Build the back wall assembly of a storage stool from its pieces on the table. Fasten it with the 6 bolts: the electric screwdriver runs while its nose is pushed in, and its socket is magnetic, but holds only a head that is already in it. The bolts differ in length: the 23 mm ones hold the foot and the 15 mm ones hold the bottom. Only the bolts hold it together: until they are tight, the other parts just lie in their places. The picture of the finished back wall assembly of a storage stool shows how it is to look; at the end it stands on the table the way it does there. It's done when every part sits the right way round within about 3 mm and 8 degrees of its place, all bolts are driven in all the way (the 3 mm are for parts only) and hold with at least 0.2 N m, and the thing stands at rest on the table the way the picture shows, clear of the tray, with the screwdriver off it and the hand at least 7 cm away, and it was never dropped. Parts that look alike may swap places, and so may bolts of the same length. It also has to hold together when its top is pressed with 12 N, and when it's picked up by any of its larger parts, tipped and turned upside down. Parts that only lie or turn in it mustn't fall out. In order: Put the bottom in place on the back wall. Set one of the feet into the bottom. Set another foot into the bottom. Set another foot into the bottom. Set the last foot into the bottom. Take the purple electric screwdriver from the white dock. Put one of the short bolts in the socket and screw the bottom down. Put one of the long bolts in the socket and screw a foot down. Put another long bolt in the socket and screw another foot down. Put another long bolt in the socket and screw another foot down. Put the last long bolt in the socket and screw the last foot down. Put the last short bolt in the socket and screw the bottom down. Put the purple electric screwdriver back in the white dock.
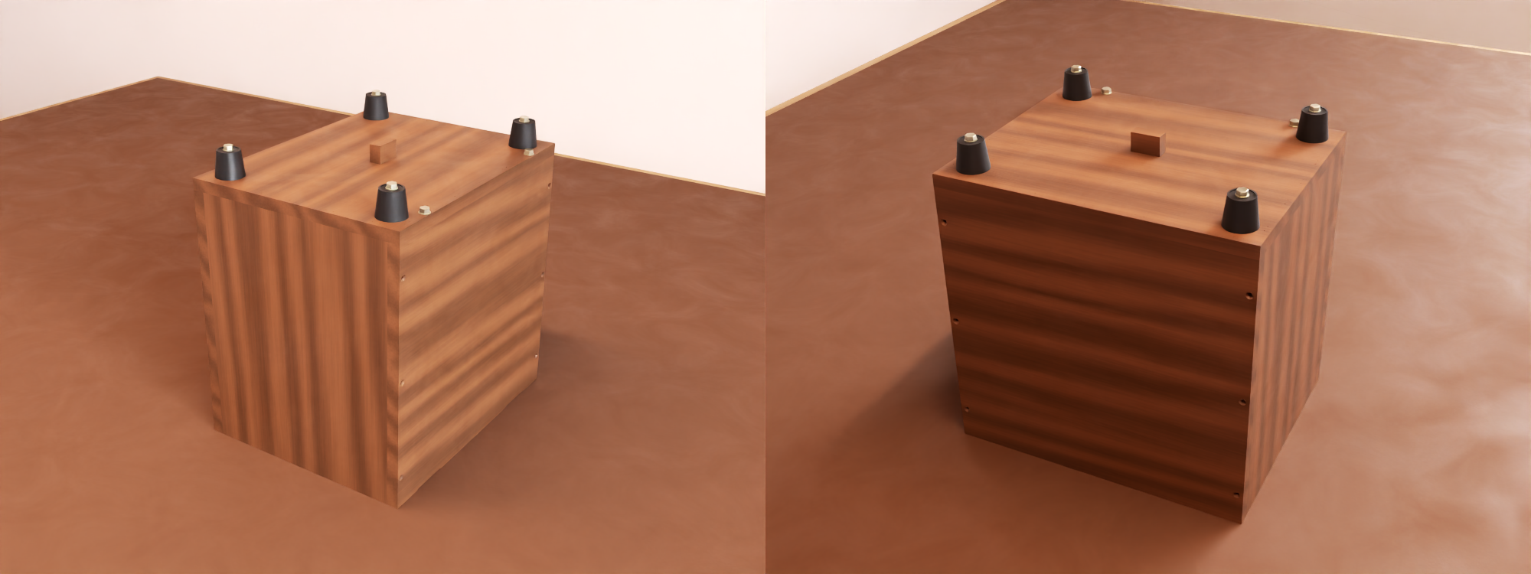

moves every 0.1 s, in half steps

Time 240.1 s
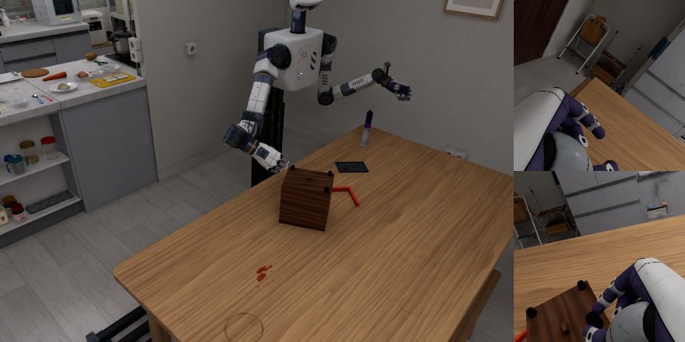C532 R532698579567561542554499416005t515533624i515561625m507544570r490541562l479540556e498694654 L698701757494534406400500506016t515474624i515432625m506456574r490460566l479461559e606725824

hold
hold
hold
hold
hold
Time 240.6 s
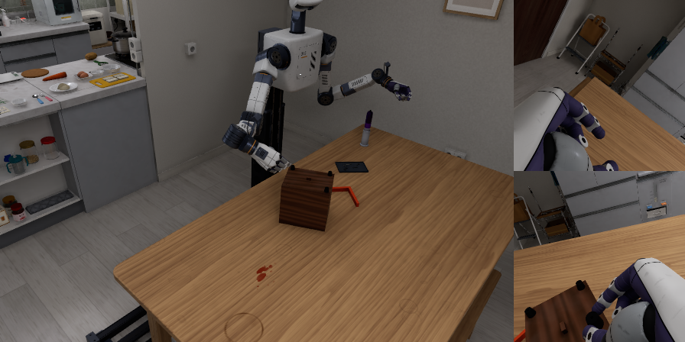C532 R531698579567561542554499416005t515533624i515561625m507544570r490541562l479540556e497694654 L698701757494534406400500506016t515474624i515432625m506456574r490460566l479461559e606725824

hold
R500500500
hold
hold
hold
hold
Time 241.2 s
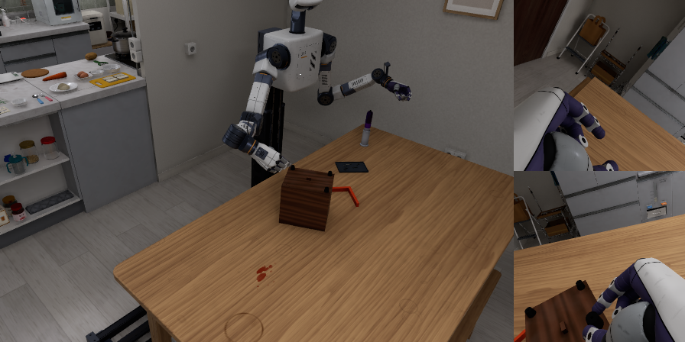C532 R531698579567561542554499416005t515533624i515561625m507544570r490541562l479540556e497694654 L698701757494534406400500506016t515474624i515432625m506456574r490460566l479461559e606725824

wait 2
R500502500500502500500
R500506500500504500500
R500512500500510500500
R500518500500514500500
R498528501500518500500
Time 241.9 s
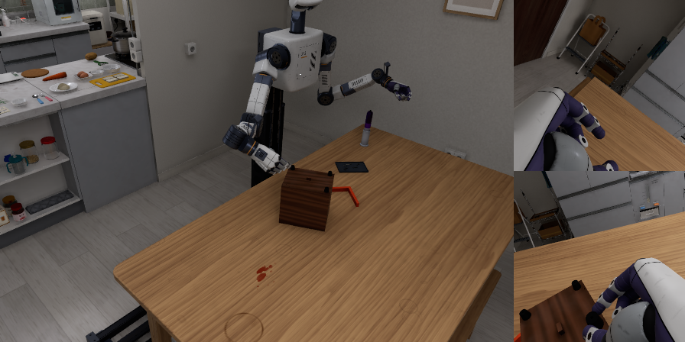C532 R531700578569561539550499413005t515533624i515561625m507544570r490541562l479540556e497697657 L698701757494535406400500506016t515474624i515432625m506456574r490460566l479461559e606725824

R499536503500518500500
R499542503500518500500
R501542502500516500500
R501540502500510500500
R501536502
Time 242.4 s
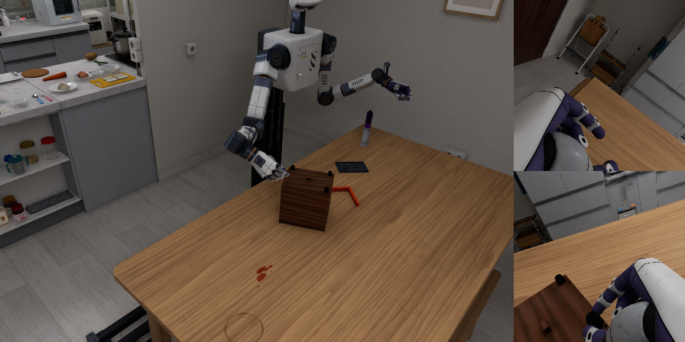C532 R531709579574561529537499407005t515533624i515561625m507544570r490541562l479540556e499705664 L698701757494535406400500506016t515474624i515432625m506456574r490460566l479461559e606725824

R498526501500502500500
R498518501
R500510500
R500504500
hold
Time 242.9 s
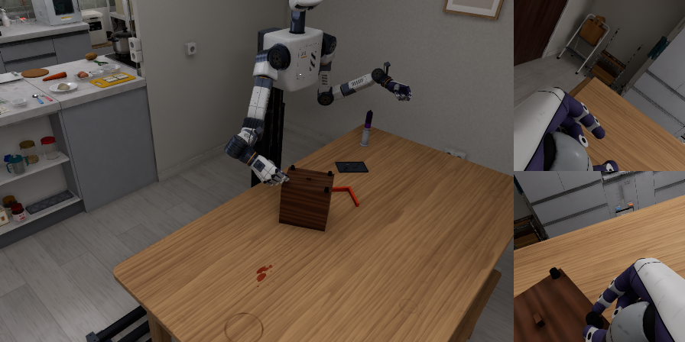C532 R531714579574561528536499407005t515533624i515561625m507544570r490541562l479540556e499706665 L698701757494535406400500506016t515474624i515432625m506456574r490460566l479461559e606725824

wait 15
R502504499
R502510499
R502516499
R502520499
R500518500
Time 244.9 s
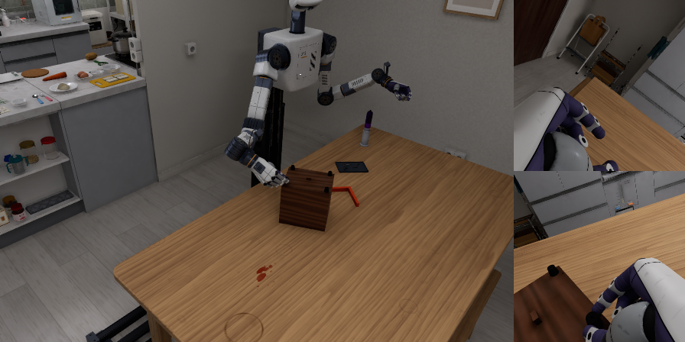C532 R531717578574561528536499407005t515533624i515561625m507544570r490541562l479540556e499707665 L698701757494534406400500506016t515474624i515432625m506456574r490460566l479461559e606725824

R500514500
R500508500
R502506499
hold
hold
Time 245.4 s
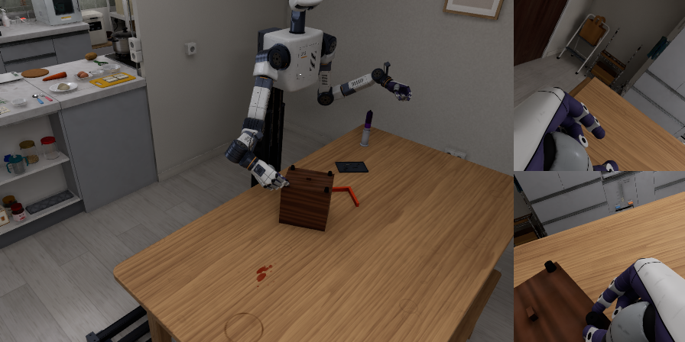C532 R532719578574561528536500407005t515533624i515561625m507544570r490541562l479540556e500707666 L698701757494534406400500506016t515474624i515432625m506456574r490460566l479461559e606725824

Rt500501500i500499500
Rt500499500i500501500
Rt500497500i500503500
Rt500495500i500505500
Rt500494500i500506500m500500502r500500502l500500501
Rm500500503r500499503l500500502
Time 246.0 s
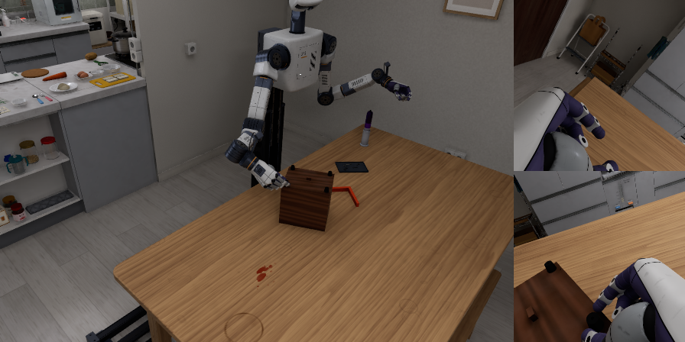C532 R532719578574561528536499407012t515528624i515566625m507544570r490541562l479539557e500707666 L698701757494534406400500506016t515474624i515432625m506456574r490460566l479461559e606725824

Rr500499503l500500502
Rm499500502l500500502
Rr500500501
Rm500500501r500500501
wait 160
R500498500
R500496500
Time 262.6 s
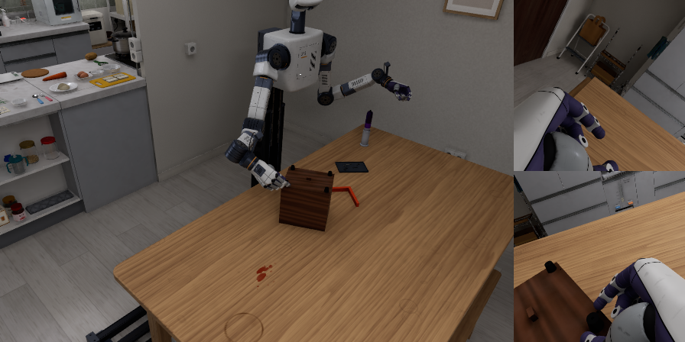C532 R532719578574561528536499407015t515526624i515568625m506544574r490540566l479539559e500707666 L698701757494534406400500506016t515474624i515432625m506456574r490460566l479461559e606725824

R498490501
R501484502
R500478500
R500474500
R500470500
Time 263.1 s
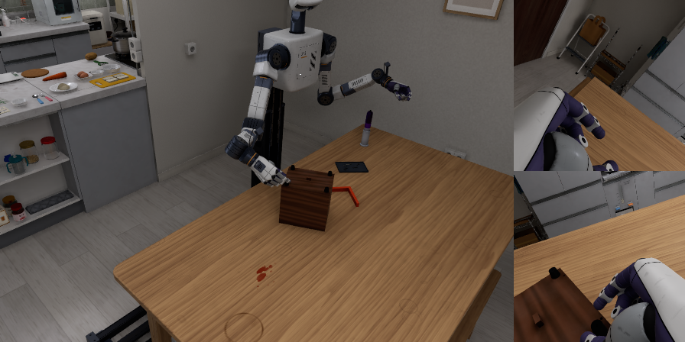C532 R532715578574561528536499407015t515526624i515568625m506544574r490540566l479539559e499706665 L698701757494534406400500506016t515474624i515432625m506456574r490460566l479461559e606725824

R500472500
R499476498
R497484499
R498492501
hold
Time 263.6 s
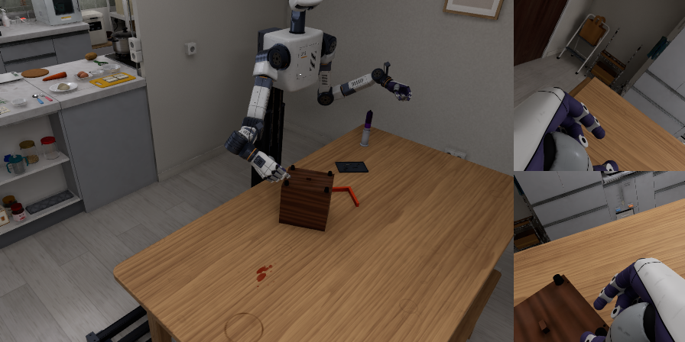C532 R531710578574561528536499407015t515526624i515568625m506544574r490540566l479539559e499705664 L698701757494534406400500506016t515474624i515432625m506456574r490460566l479461559e606725824

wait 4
Rt500499500i500501500
Rt500493502i500509502m499500508r500499503l500499501
Rt500481502i502522502m499505527r500499519l501497511
Rt500470500i504527500m498538547r498521547l499505534
Rt500471497i504526497m503558540r497555551l495536546
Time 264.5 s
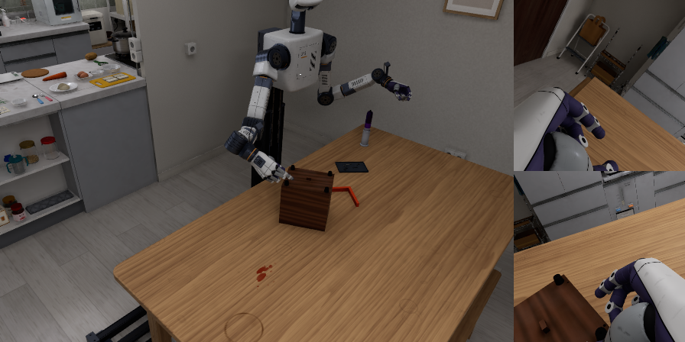C532 R531710579574561528536499407037t515512627i518585628m504545594r490538580l480536567e499705664 L698701757494534406400500506016t515474624i515432625m506456574r490460566l479461559e606725824

Ri501514497m500552520r498560533l490562531
Ri501507498m498523503r500544507l494553508
Rm497511499r500519498l498531493
Rm498506500r500508498
Rl500506497
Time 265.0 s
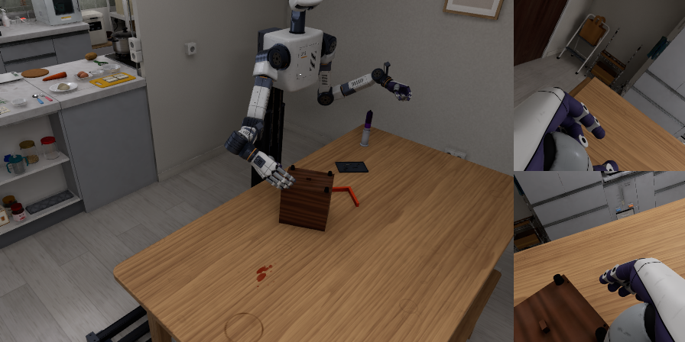C532 R531710578574561528536499407096t515488623i521605624m504604625r488605622l471601604e499705664 L698701757494534406400500506016t515474624i515432625m506456574r490460566l479461559e606725824

hold
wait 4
R505498506500498500500
R511496512501496497500
R524494528501492497500
R535492541502490495500
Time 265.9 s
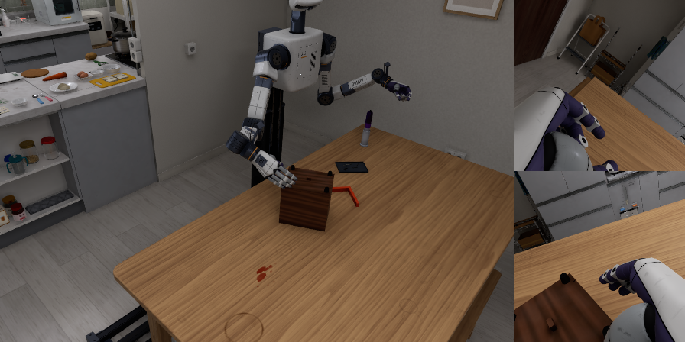C532 R534709581574560530538499408096t515488623i521605624m504606626r487606622l471605602e500706665 L698701757494535406400500506016t515474624i515432625m506456574r490460566l479461559e606725824

R548488558503486494500
R559488573504482491500
R566486583503480489500
R569486584505478488500e537532537
R567484585506478490500
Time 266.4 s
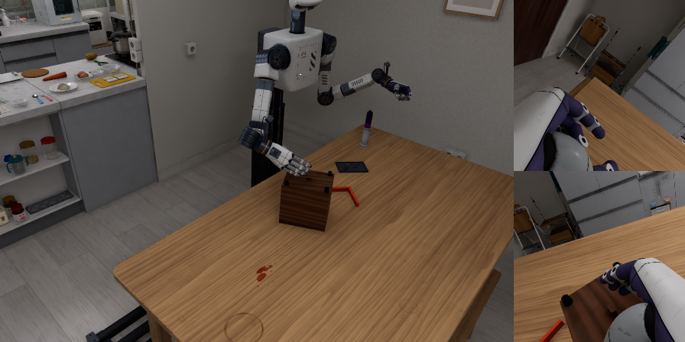C532 R548706599573554542551499414096t515488623i521605624m504606626r487606622l471605602e506714674 L698701757494535406400500506016t515474624i515432625m506456574r490460566l479461559e606725824

R567484585506478490500e514524536
R569484588506478490500
R570484587506478490500e512522536
R572486586506478490500e502518535
R572488586508478489500
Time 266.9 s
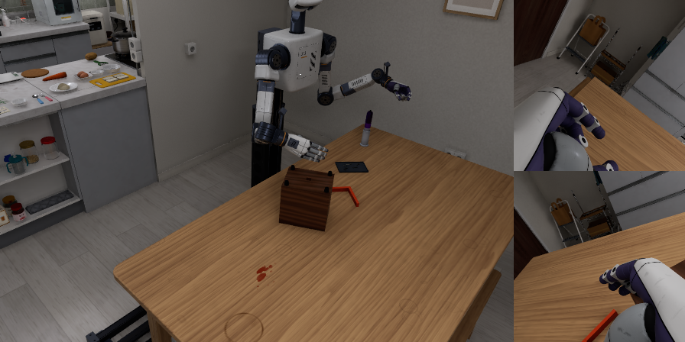C532 R565701622568546558566498425096t515488623i521605624m504606626r487606622l471605602e509720683 L698701757494534406400500506016t515474624i515432625m506456574r490460566l479461559e606725824

R570494587509478491500
R570498586509478491500
R568500586507478492500
R567500589507478492500e505514536
R567500589507480492500e486510530
